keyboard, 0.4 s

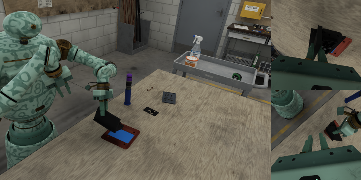R -276 504 794, 18 94 29, 82 -30 49, 24. L -105 638 837, 10 88 -47, 50 36 79, 13. Base. Camera 784, 4 50 86, 100 -9 0

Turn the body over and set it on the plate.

R> a2 r9 s3 L> d45 f45 s9 i14 q5 l13 x13
